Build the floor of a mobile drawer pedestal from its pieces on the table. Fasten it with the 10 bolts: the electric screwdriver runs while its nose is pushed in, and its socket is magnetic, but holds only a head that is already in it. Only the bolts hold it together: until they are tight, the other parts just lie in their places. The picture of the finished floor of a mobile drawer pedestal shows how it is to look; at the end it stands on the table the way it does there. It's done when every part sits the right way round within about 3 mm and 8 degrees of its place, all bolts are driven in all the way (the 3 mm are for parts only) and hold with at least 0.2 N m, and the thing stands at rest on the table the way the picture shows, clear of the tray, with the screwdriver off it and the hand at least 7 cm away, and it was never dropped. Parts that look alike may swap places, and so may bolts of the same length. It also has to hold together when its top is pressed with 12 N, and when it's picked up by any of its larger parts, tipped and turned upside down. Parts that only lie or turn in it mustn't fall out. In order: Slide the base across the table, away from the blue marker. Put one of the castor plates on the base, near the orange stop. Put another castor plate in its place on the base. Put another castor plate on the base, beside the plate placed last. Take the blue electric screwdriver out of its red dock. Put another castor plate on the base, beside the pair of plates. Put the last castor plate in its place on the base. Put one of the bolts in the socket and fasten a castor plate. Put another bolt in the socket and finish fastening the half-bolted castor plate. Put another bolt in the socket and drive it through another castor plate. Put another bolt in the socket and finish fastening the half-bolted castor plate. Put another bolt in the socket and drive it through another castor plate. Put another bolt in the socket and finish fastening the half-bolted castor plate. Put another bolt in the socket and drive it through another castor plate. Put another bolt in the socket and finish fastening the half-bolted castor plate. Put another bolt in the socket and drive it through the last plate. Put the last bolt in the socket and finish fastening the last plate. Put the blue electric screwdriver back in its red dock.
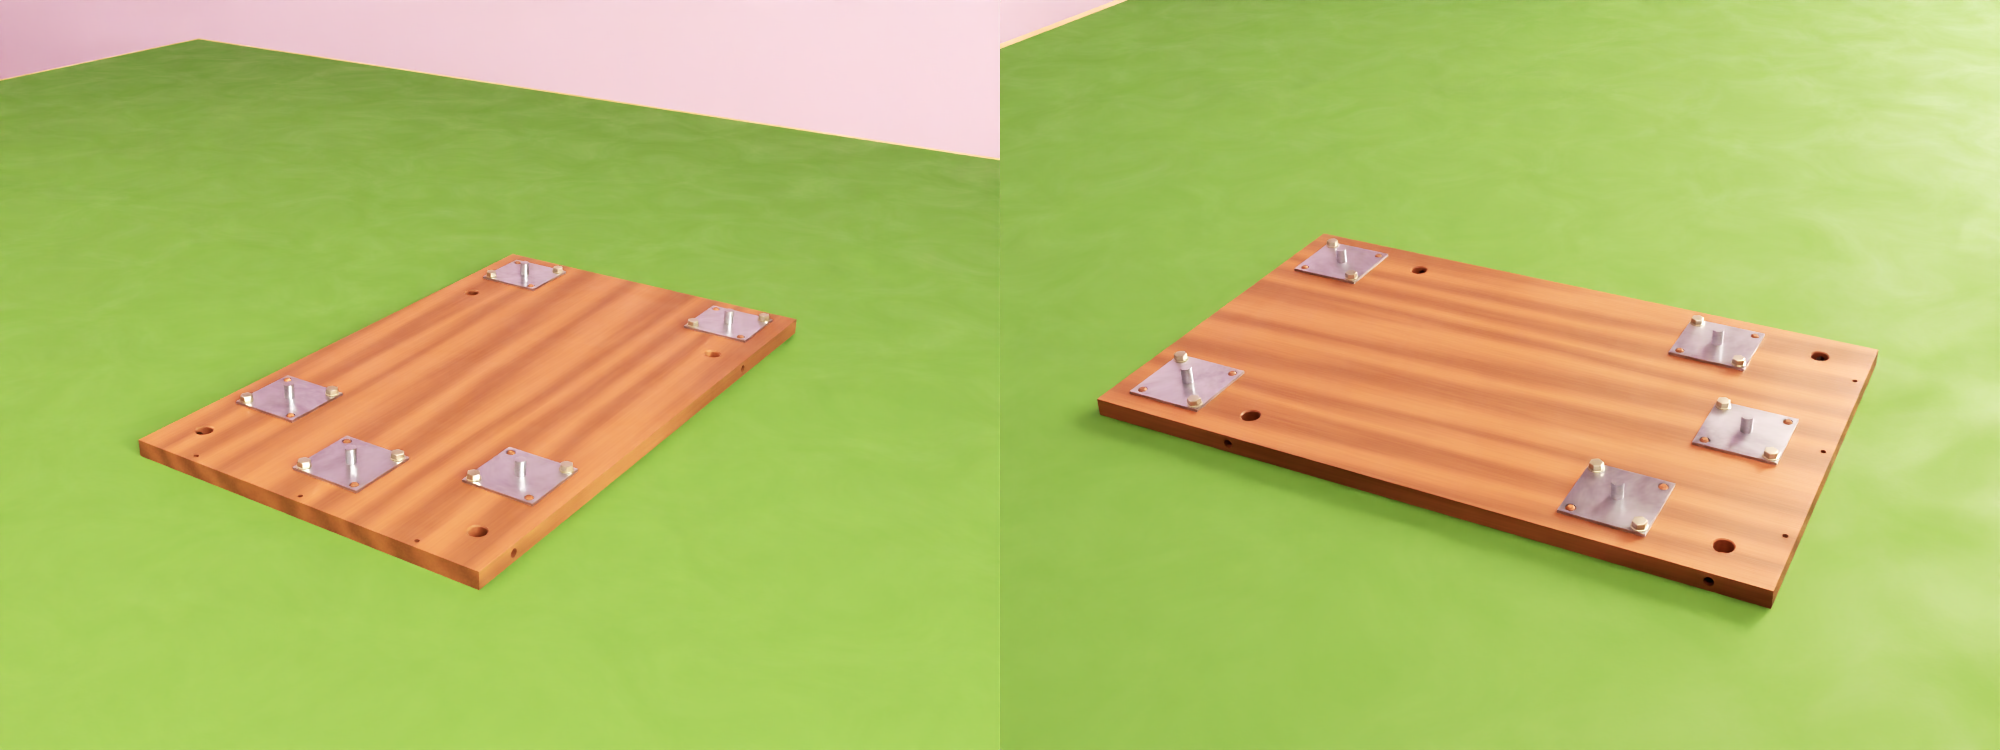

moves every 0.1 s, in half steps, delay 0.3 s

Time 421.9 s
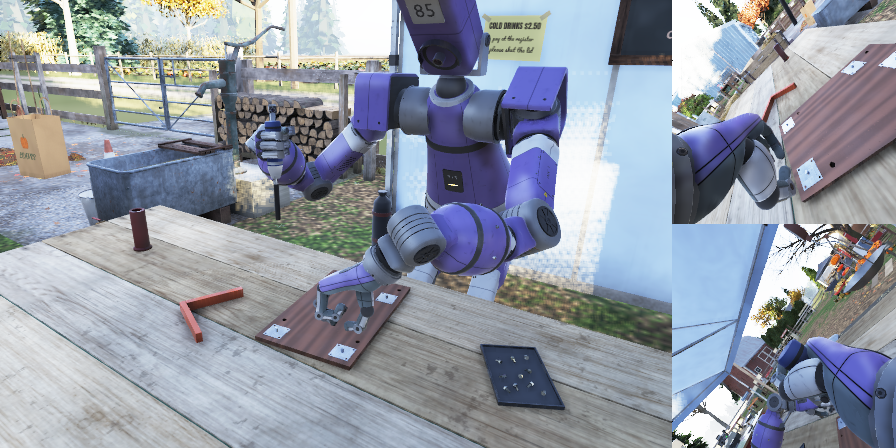C521 R482544488582491443443492418000t535565602i520538567m505537567r490534561e484594590 L503612418487599489589507455005t518467606i518439608m506456574r490460566e588579449

hold
hold
hold
hold
hold
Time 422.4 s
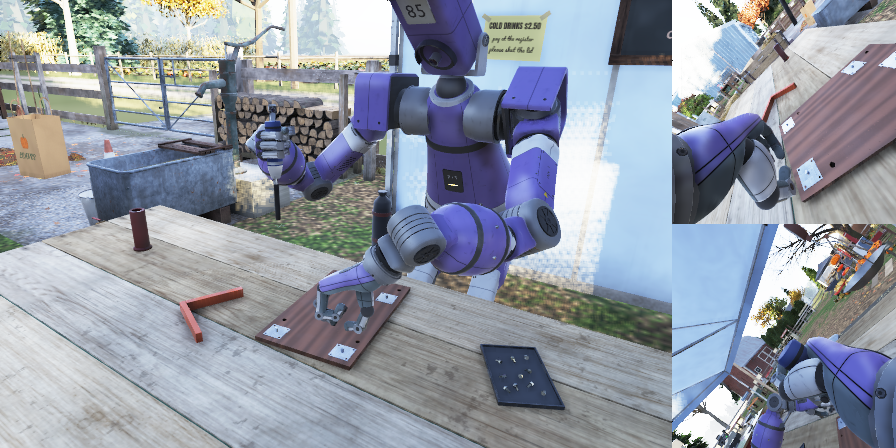C521 R482544488582491443443492418000t535565602i520538567m505537567r490534561e484594590 L503612418487599489589507455005t518467606i518439608m506456574r490460566e588579449

hold
Rr500510493
hold
hold
Rr499510493
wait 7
Rr498510493
hold
hold
L503500500
L506500497501498499500
Rr499510493 L518498493501496499500
Rt500504497 L534498486501494499500
L554498477503490497500e545504489
L568496469506486497500
L582496463506484497500
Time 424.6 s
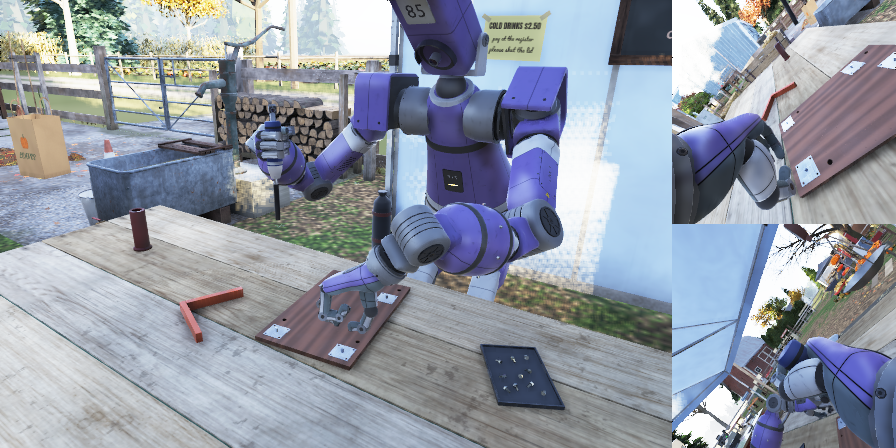C521 R482544488582491443443492418000t535565602i520538567m505537567r490534561e484594590 L504612417488599489590506456005t518467606i518439608m506456574r490460566e590579449

L588498463506482497500
L593496460506480494500
L590496460506482494500
Rt499504497 L590494460507482496500
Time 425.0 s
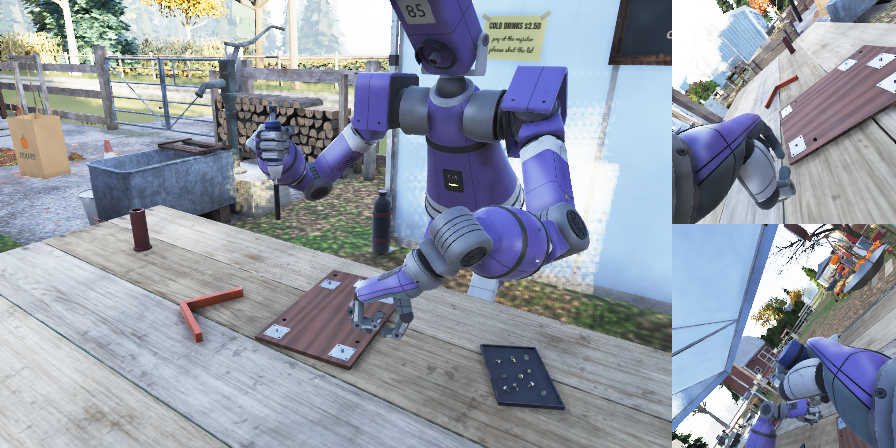C521 R482544488582491443443492418000t535565602i520538567m505537567r490534561e484594590 L517611411490599491593506465005t518467606i518439608m506456574r490460566e600580447

L592496459507482496500
L590496460506482494500
L589494459506482494500
L588494460504482496500
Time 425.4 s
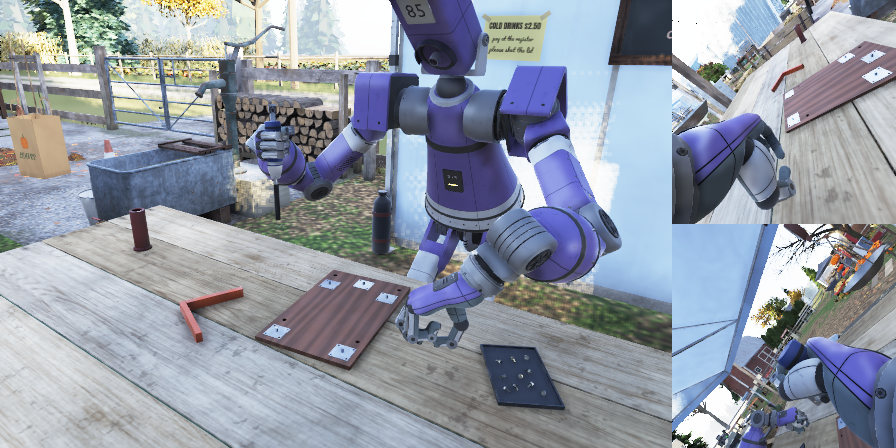C521 R482544488582491443443492418000t535565601i520538567m505537567r490534561e484594590 L539610402495600495598504480005t518467606i518439608m506456574r490460566e614580446

L586494462506482497500
L575498467504484496500
Rr500510493 L561498473504488496500
L540498483503492497500
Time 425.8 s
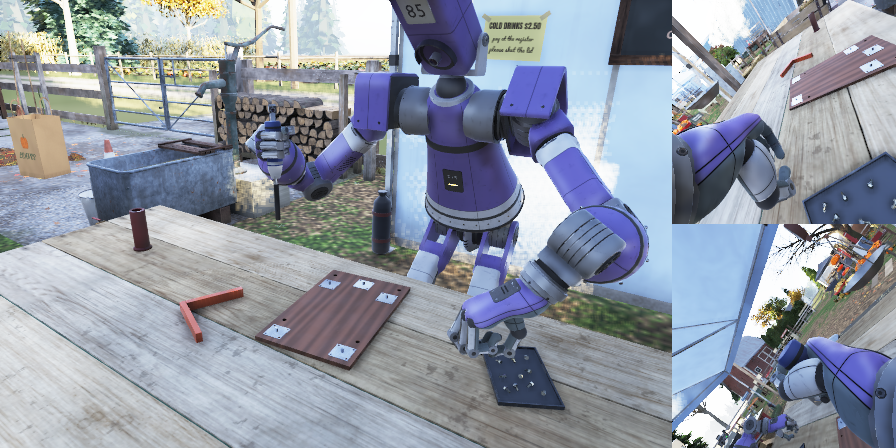C521 R482544488582491443443492418000t535566601i520538567m505537567r490534561e484594590 L558609394498600498600502493005t518467606i518439608m506456574r490460566e625578446

Rt498504498 L520498491
Rr499510493 L508500497
hold
hold
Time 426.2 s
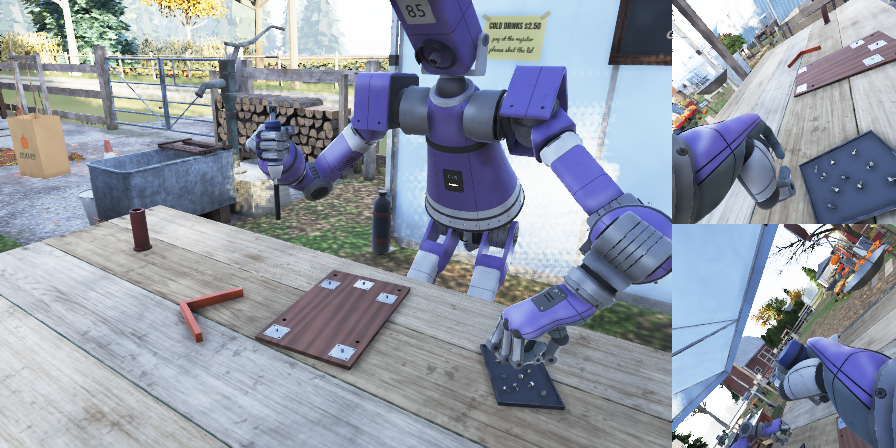C521 R482544488582491443443492418000t535566601i520538567m505537567r491534561e484594590 L569608389500600501600500501005t518467606i518439608m506456574r490460566e631576446

L500500500
hold
hold
hold
hold
hold
Rt499504497r498510493
hold
hold
hold
hold
hold
Rr499510493
hold
hold
hold
hold
Ri501507491
hold
hold
hold
hold
hold
hold
Rr500510493
Rt499504498
hold
Rr499510493
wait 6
Rt499504497
Ri502506490
Rr498510493
hold
Rt499504497
Lt500501500i500499500
Ri501507490 L501502499t500507500i499494500
L504504496497502500500t499511501i498488500
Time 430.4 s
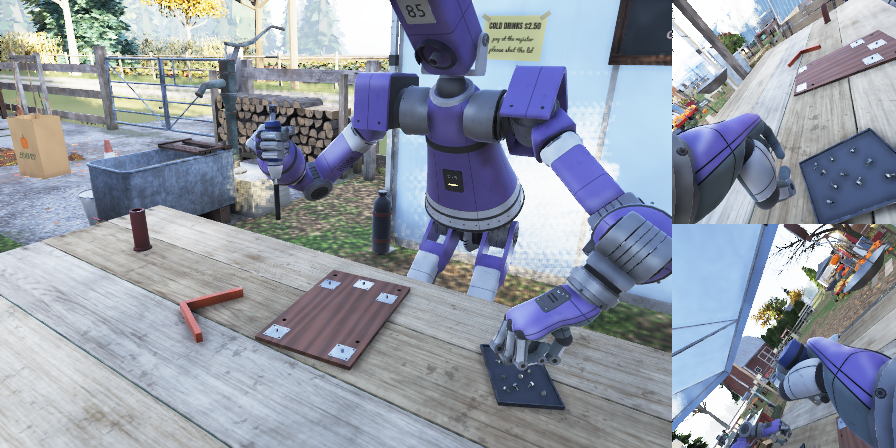C521 R482544488582491443443492418000t535565602i521538567m505538567r490534561e484594590 L570608389500600501600500501005t518467606i518439608m506456574r490460566e631576446

L510514493493506501500t498514501i498484500
Rr499510493 L517526489490512501500t497514507i498483508
L518536487489514503500t497516513i498484515
L514538489490510501500t499514514
L508536494494506500500t500509509
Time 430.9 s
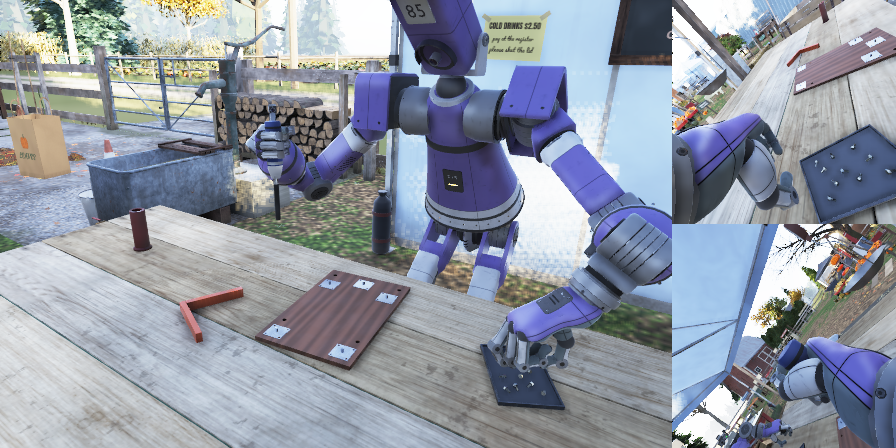C521 R482544488582491443443492418000t535565601i520538567m505538567r490534561e484594590 L570610388500600498600500499020t517477607i517428608m506456574r490460566e632576446

Ri501507490 L503532497
L500530500
L500526500
L500520500499500501500
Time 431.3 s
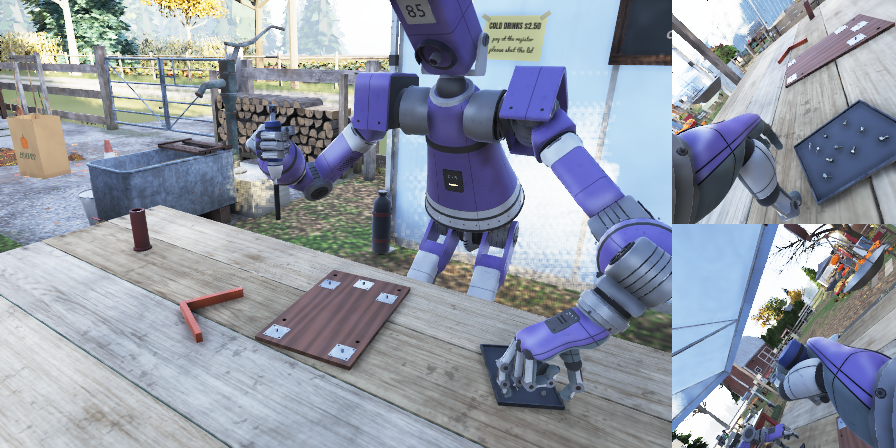C521 R482544488582491443443492418000t535565601i520538567m505538567r490534561e484594590 L573617385499600492600501491046t515495622i514412622m506456574r490460566e632578447

L500516500
L501510501
L501506501t497500500
L500506500
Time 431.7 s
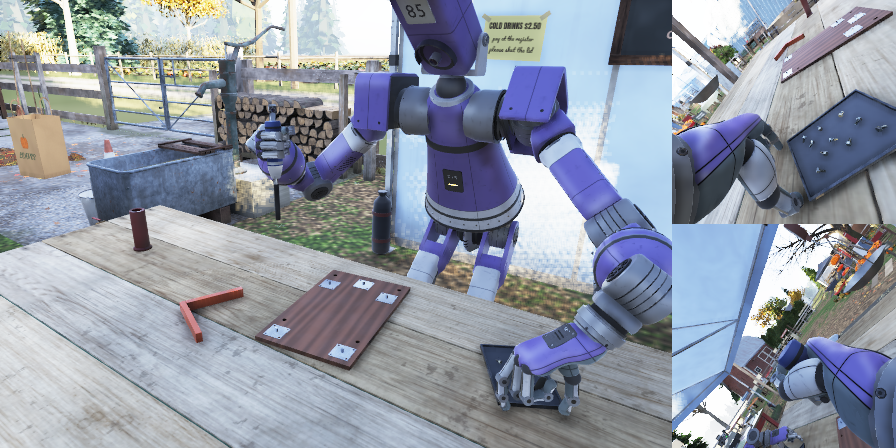C521 R482544488582491443443492418000t535565601i520538567m505538567r490534561e484594590 L573623385498600492600501491046t515495623i515412623m506456574r490460566e631579448

L500506500t497500500
Rr500510493
Ri500507490 Lt497500500
Lt497500500
hold
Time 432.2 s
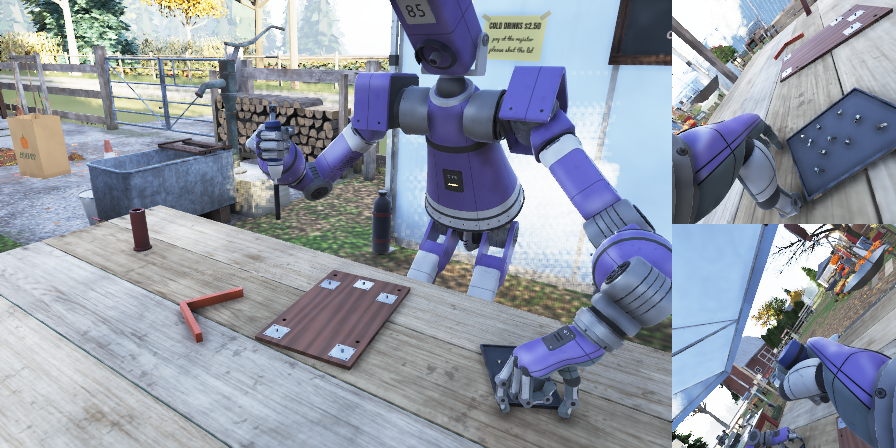C521 R482544488582491443443492418000t535565601i520538567m505538567r490534561e484594590 L573623385498600491600501491046t514495622i515412623m506456574r490460566e631580448

Lt496500500
L501512499
Rr499510492 L501514499
Ri501507490 L500518500t496500499
hold
L501518499
Rr498510493 L501518499
Rt499503498 L501520501
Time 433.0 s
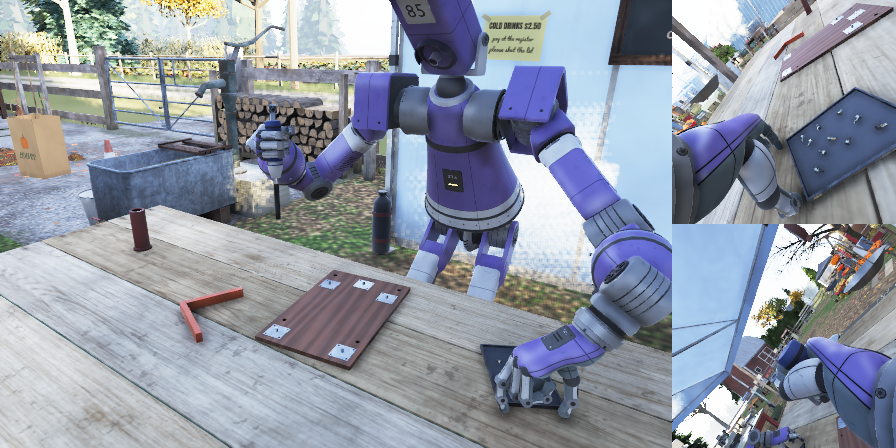C521 R482544488582491444443491418000t535566601i520538567m505537567r491534561e484594590 L573623386499600491600500491046t514495622i515412623m506456574r490460566e631580448

Ri502507490 L501520504t497499500i501500501
L501520510t497498500i501499501
L503520517t497497500
L503520523t498496500
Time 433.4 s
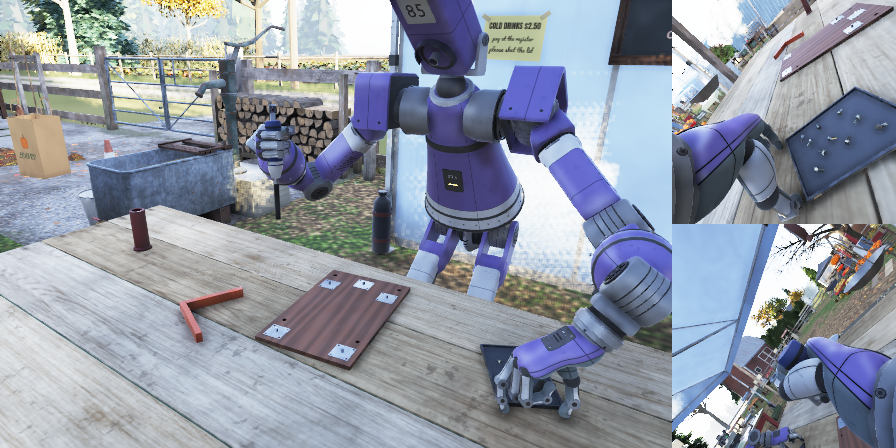C521 R482544488582491444443491418000t535565602i520538567m505537567r490534561e484594590 L573623386499600491600501491047t513496622i514412623m506456574r490460566e631580449

Rr499510493 L503520528i502500501
L501520533t504496501i503501501
L501520538i504502501
L503522542t507498501
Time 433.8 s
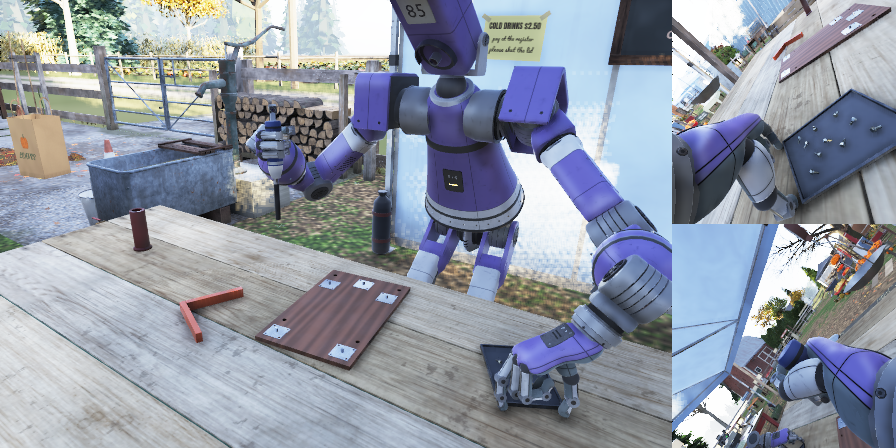C521 R482544488582491444443492418000t535565602i520538567m505537567r490534561e484594590 L574624387498599490600501491046t507494621i514410623m506456574r490460566e634581450

L504522544i506505501
Ri501507490 L504522544
L504522541t511501501i507507501
L504522538i507508501
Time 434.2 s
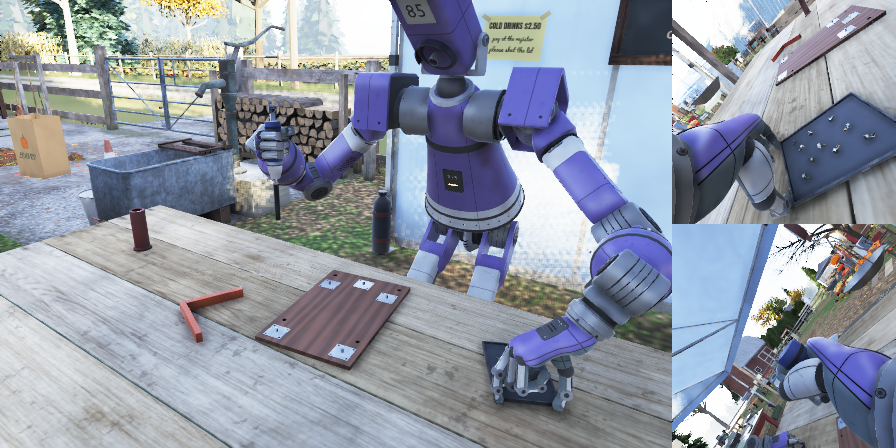C521 R482544488582491444443492418000t535565602i520538567m505537567r490534561e484594590 L574624392498599489600502492044t502491621i512408623m506456574r490460566e638583453

L506524534t513503502i507508501
L506524528t514503502i507508501
L506524525t514504502i506508501
Rt499504498 Lt516504502i506508501
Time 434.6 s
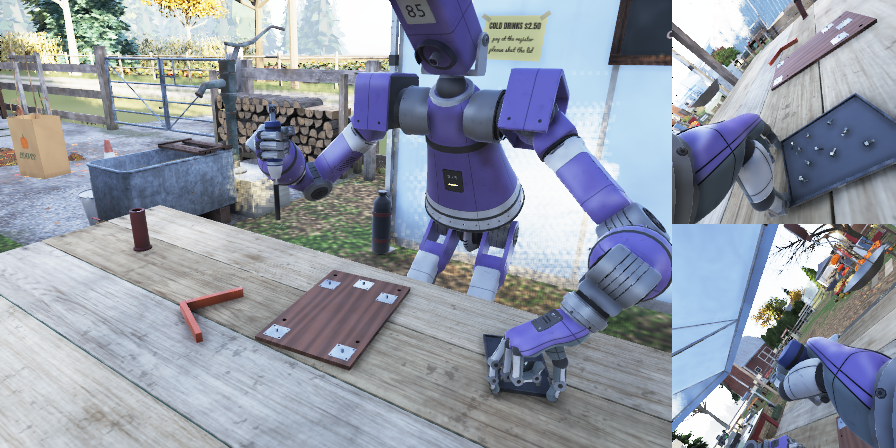C521 R482544488582491444443492418000t535565602i520538567m505537567r490534561e484594590 L574624397497599489600502492042t501490621i513408623m506456574r490460566e642584456

Rr500510493 L506524517
Lt516504501i505508500
Lt516503501
Rr499510493 Lt516503501i503507500e492516509
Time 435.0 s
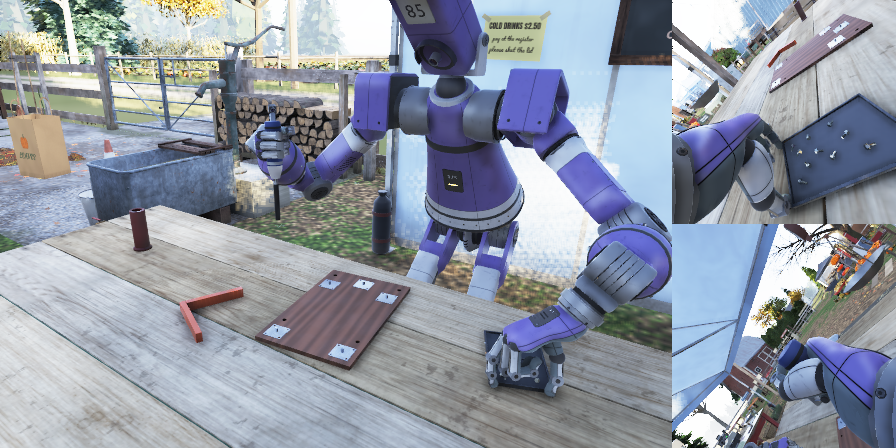C521 R482544488582491443443492418000t535565602i520538567m505537567r490534561e484594590 L574624399497599489600503492043t502491621i516410623m506456574r490460566e644584457

hold
Lt515503502i502506501
Lt516503502
Li501506501
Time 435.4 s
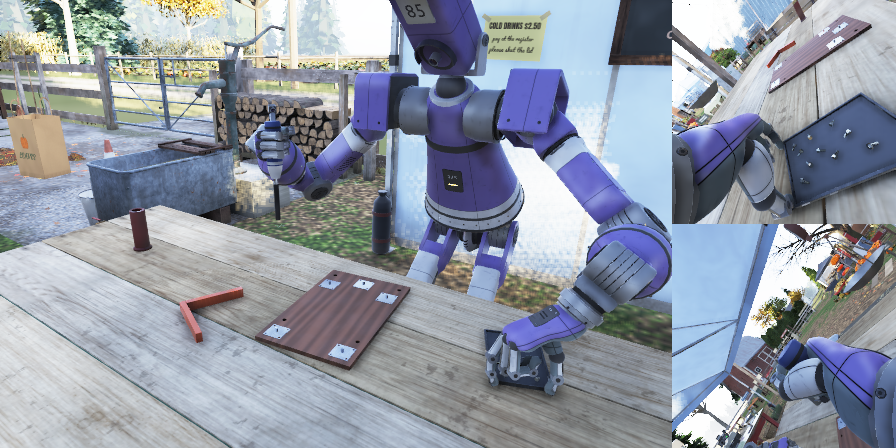C521 R482544488582491443443492418000t535565602i520538567m505538567r491534561e484594590 L574623399497599489600502491043t505493621i518412623m506456574r490460566e643584457

L506524511i501505501
Rt499504497i500507490 L506522508t516503501i500505501
L507520504i500504501
Rr498510493 L506516500t516503501i500504500
L504508499i499504500
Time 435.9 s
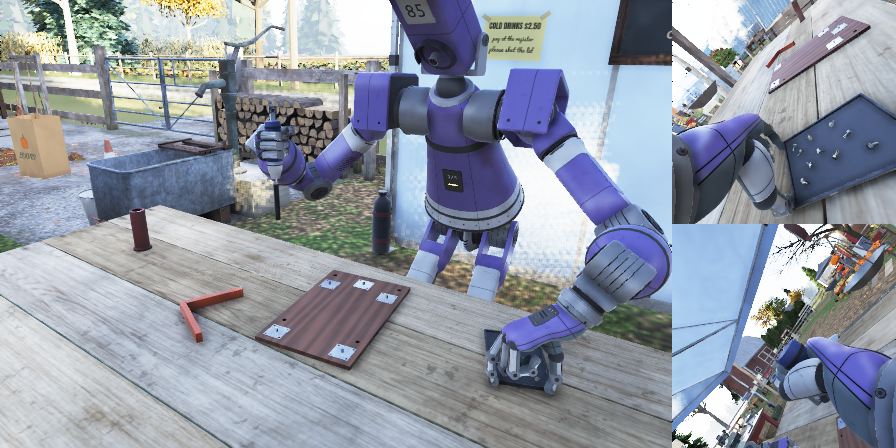C521 R482544488582491443443492418000t535565602i520538567m505538567r491534561e484594590 L574623399497599489600502490043t505493622i517413623m506456574r490460566e642585457

L504498501t513504501
L504486504i499501500
Ri501507490 L503472506t508504500i498497499
L500472506503498500500t505499496i499501491
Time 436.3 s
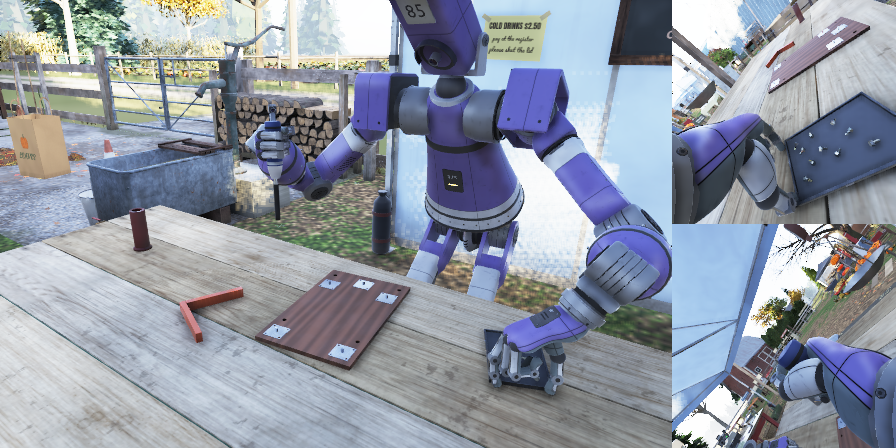C521 R482544488582491443443492418000t535565602i520538567m505538567r490534561e484594590 L574623398498600490599501490041t510492623i517416624m506456574r490460566e642585456

L499482504t499492489i500507484
Ri502507490 L496488504504496499500t497488484i501509485
Rr499510493 L490482507508494497500t498488487i501509492
L486474511513494496500t500490493i501509498
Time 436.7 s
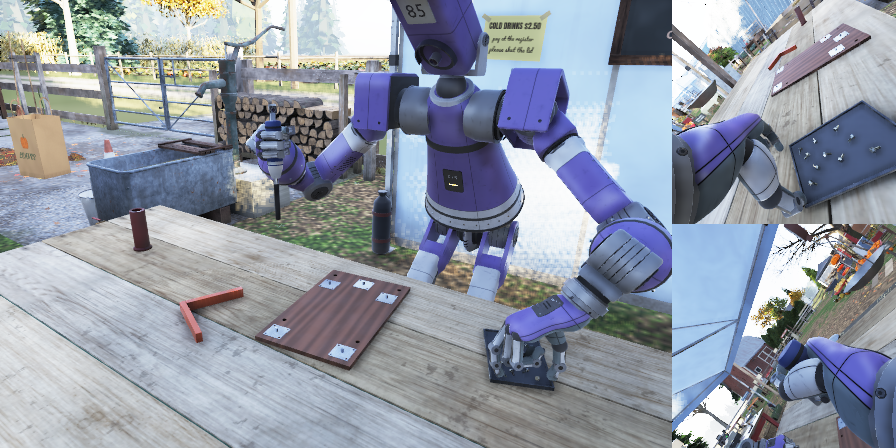C521 R482544488582491444443492418000t535565602i520538567m505538567r490534561e484594590 L574618399498600492600501490043t518494621i515417619m506456574r490460566e642583455

L483470514514492497500t501491497i501512500
L487474513511494497500t501489499i501511500
L492486509507496499500t501492500i501505500
Rr500510493 L496494504504498499500t501494500i501504500
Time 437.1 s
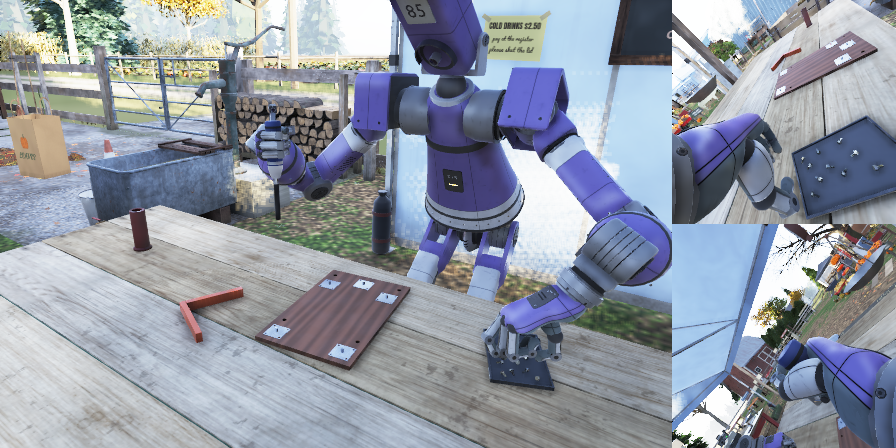C521 R482544488582491443443492418000t535565602i520538567m505538567r490534561e484594590 L572614401500600498600499494022t516480607i517429608m506456574r490460566e641582454

Lt500495500i500502500
Lt500502499i501505498m500500499
L500500500t501494496i502511494m500500497r500500497
Lt501487493i503516491
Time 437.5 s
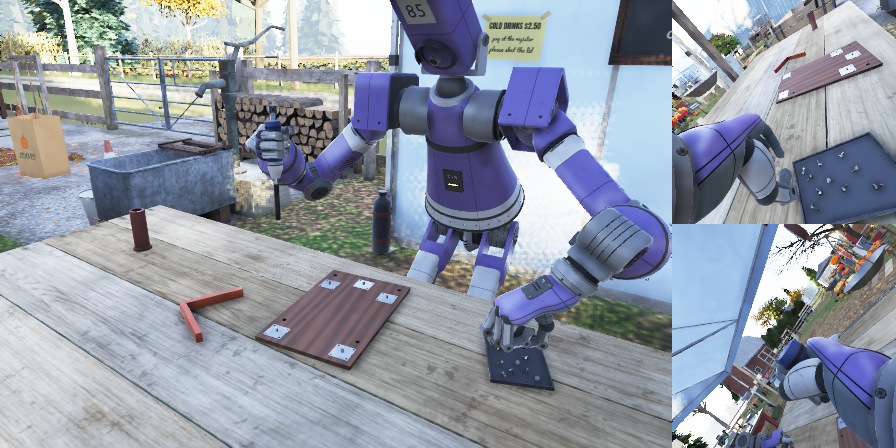C521 R482544488582491444443492418000t535565602i520538567m505538567r491534561e484594590 L571611403502600503600498497008t517470607i518437608m506456574r490460566e639581452

Lt501487494i502512494m500500497r500500497
Rr499510492 Lt500504503i498491505m500500502r500500503
Ri501507491 Lt500505503r500500503
Lt500506503i498490505
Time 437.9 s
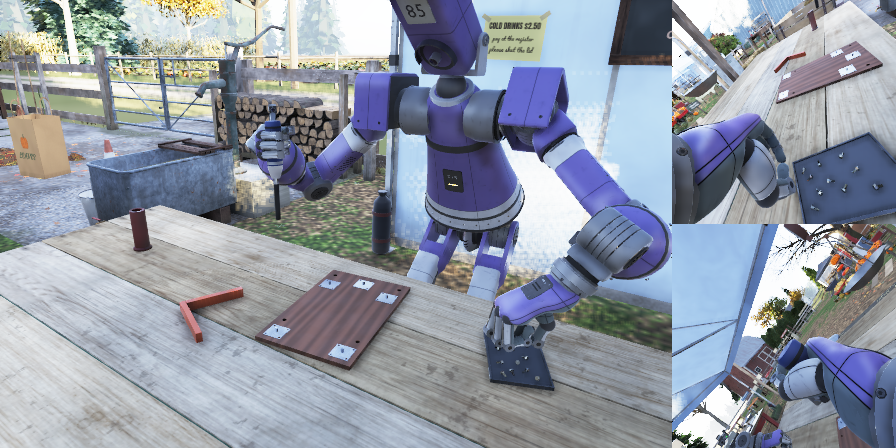C521 R482544488582491443443492418000t535565602i520538567m505538567r491534561e484594590 L571611403502600503600498497000t518462602i521450602m507456572r490460563e639581452

Rr498510493 Lt500502502
hold
hold
hold
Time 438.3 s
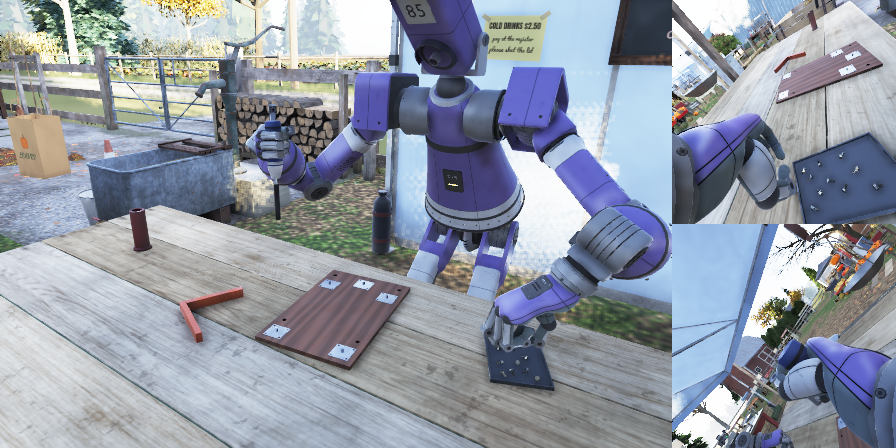C521 R482544488582491443443492418000t535565602i520538567m505537567r491534561e484594590 L571611403502600503600498497004t518467605i518439608m507456574r490460566e639581452

hold
hold
hold
hold
hold
Ri500507490
hold
Rr499510493
hold
hold
Ri501507490
hold
hold
Rm501506491
Ri502506490
Rr500510493
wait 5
Rr499510492
hold
Ri501507490m500506491
Rr498510493
Rt498503498
hold
hold
L501500501
L501500504500504500500
L504502507499512501500
Ri501507491 L507504513499522501500
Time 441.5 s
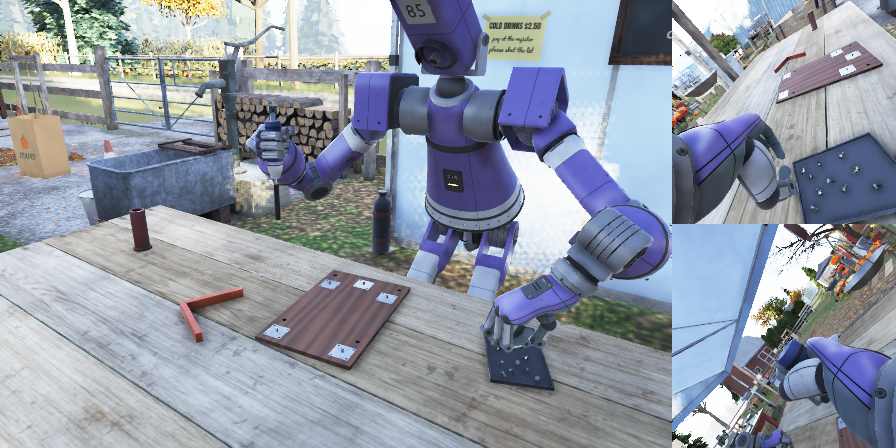C521 R482544488582491443443492418000t535565602i520538567m505537567r490534561e484594590 L571611403502600503600498497004t518467607i519439608m507456574r490460566e639581452

L514504520499534501500
L518504527499544501500
L521506530499550501500
L520506531499550501500
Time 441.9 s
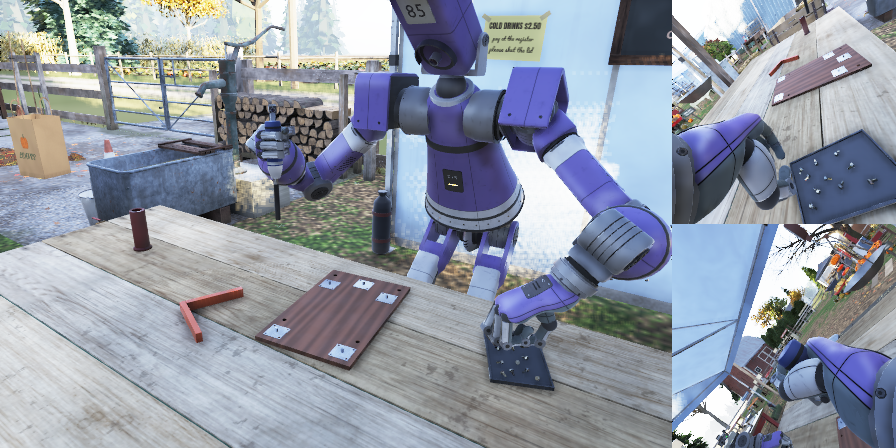C521 R482544488582491444443492418000t535565602i520538567m505537567r490534561e484594590 L571612405501600502599499489004t518467607i519439608m507456574r490460566e639581452

L518506527499544501500
L513504521500534500500
L509502514500524500500
L504502507501514501500
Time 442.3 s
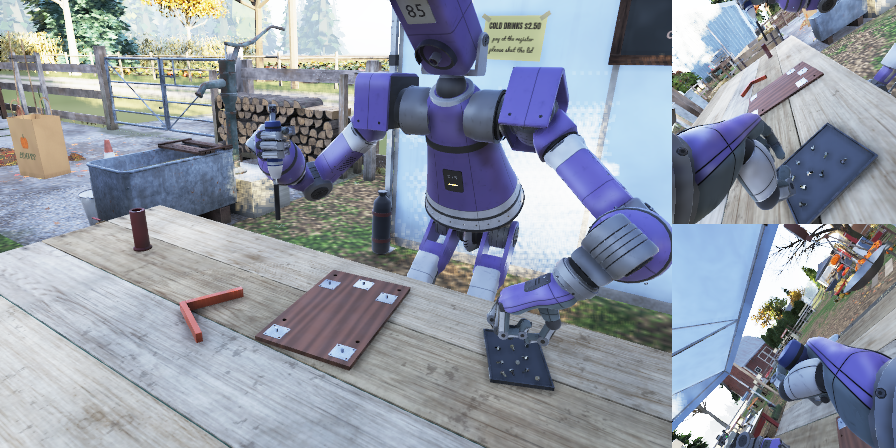C521 R482544488582491443443492418000t534565602i520538567m505538567r490534561e484594590 L575613411500600501590500456004t518467607i519439608m507456574r490460566e640580452

Rr500510493 L503502503
Rt499504497
hold
hold
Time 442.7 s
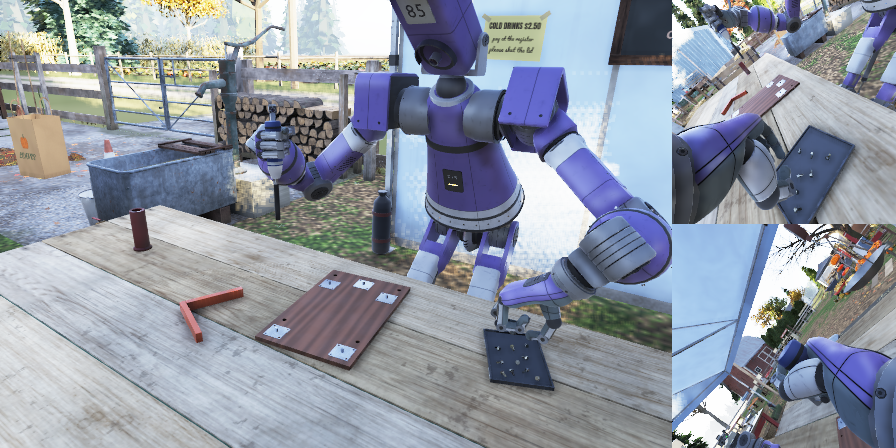C521 R482544488582491443443492418000t534565602i520538567m505538567r490534561e484594590 L578613414500600500580500440004t518467607i519439608m507456574r490460566e640579451

hold
hold
Rt499503498r499510493
hold
hold
Ri501507490
hold
Rr498510492
hold
hold
hold
Rr499510493
Rt500503499
hold
hold
hold
hold
hold
Rt499504497
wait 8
Rt498503498
hold
Rr500510493
Le513482493
Le523464489
Le527458487
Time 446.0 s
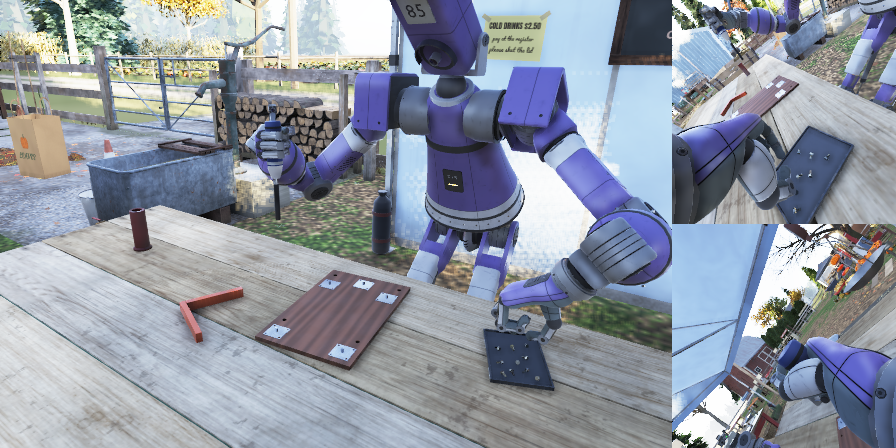C521 R482544488582491443443492418000t535565602i520538567m505537567r490534561e484594590 L578614414500600501580501440004t518467607i519439608m507456574r490460566e639580451

Rr499510493 Le524458487
L501500501500500500500e521458487
Le517458489
Le514460489
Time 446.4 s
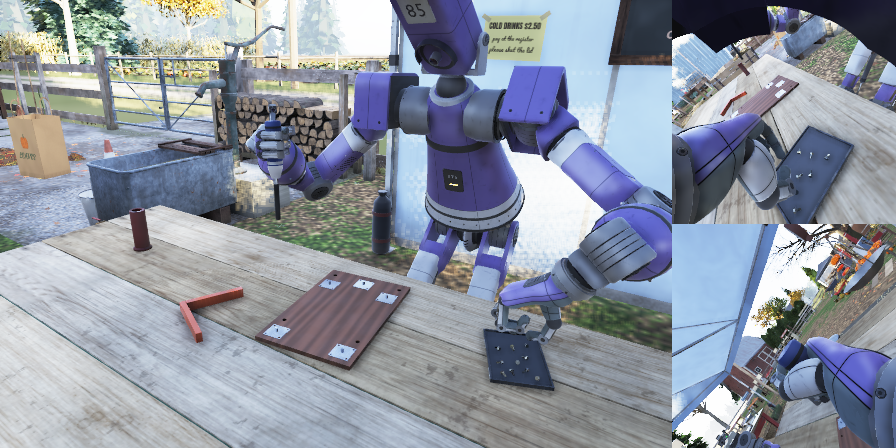C521 R482544488582491444443492418000t535565602i520538567m505538567r491534561e485594590 L578614414500600501580500440004t518467607i519439608m507456574r490460566e643574450

hold
hold
Rr498510493
hold
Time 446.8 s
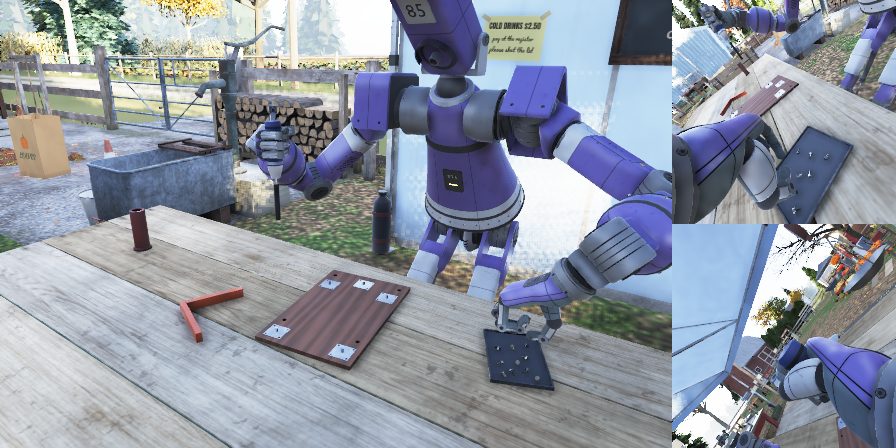C521 R482545488582491444443492418000t535565602i520538567m505538567r491534561e484594590 L578614414500600501580500440004t518467607i519439608m507456574r490460566e647565447

hold
hold
hold
hold
hold
Rt499504497
hold
Rm500506491r499510492
hold
hold
hold
Rt499503498
Rr500510493
hold
hold
hold
hold
Rr499510493
hold
hold
Ri502506490
hold
hold
hold
Rt499503498r498510493
hold
Ri501507490
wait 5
Ri501507490
Rm501506491
Rr499510492
hold
hold
hold
hold
Rr500510493
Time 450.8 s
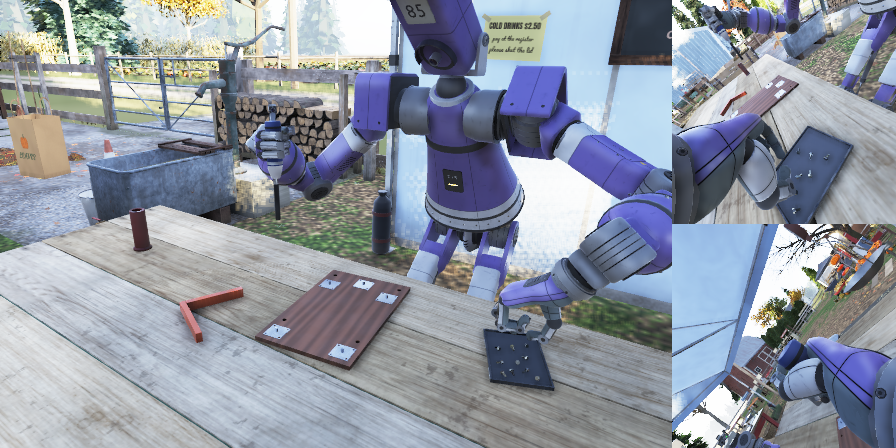C521 R482544488582491443443492418000t535565602i520538567m506537567r490534561e484594590 L578614414500600501580500440004t518467607i519439608m507456574r490460566e647565447

hold
Rt499503499
Rr499510493
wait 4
Rm500506491 L500502500
Rt499504497 L500506500
L500518500501500501500
L501534499503500506500
Ri500507491r498510493 L501542499503500506500
L501544499504500504500
L500536500
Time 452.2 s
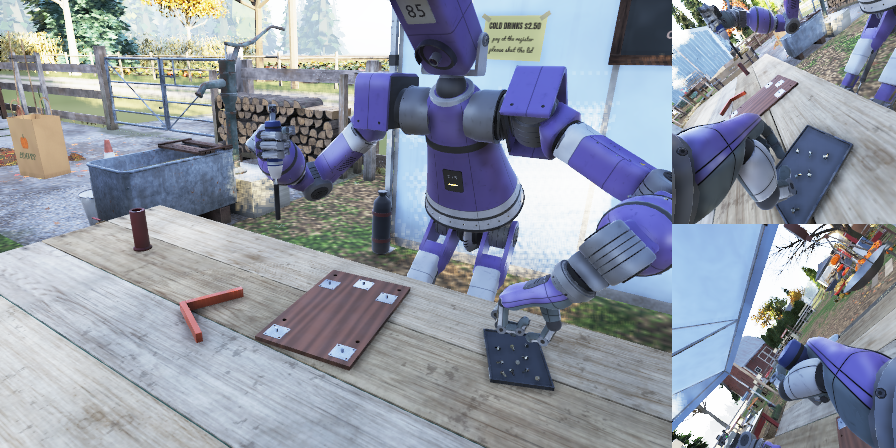C521 R482544488582491443443492418000t535565602i520538567m505537567r491534561e484594590 L578615414500600501580501440004t518467607i519439608m507456574r490460566e647565447

L500528500
L500518500499500501500
L499510501
Ri501507490 L500506503
